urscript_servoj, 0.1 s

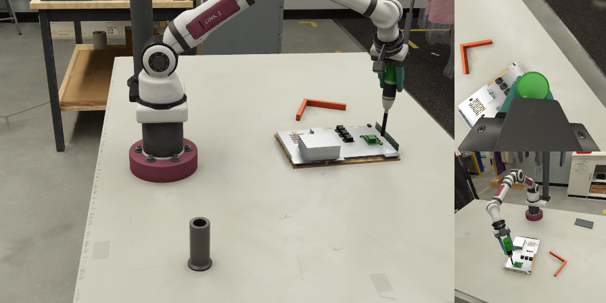R joints 4 47 65 13 62 -87, 588 55 942, 32 39 -87, 77 -64 0, 33. Camera 1 -1324 1496, 11 88 -47, 99 -11 2
servoj([0.0739, 0.8270, 1.1337, 0.2352, 1.0885, -1.5140])
rq_move(148)

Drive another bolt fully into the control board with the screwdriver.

servoj([0.0744, 0.8210, 1.1423, 0.2378, 1.0883, -1.5200])
rq_move(179)
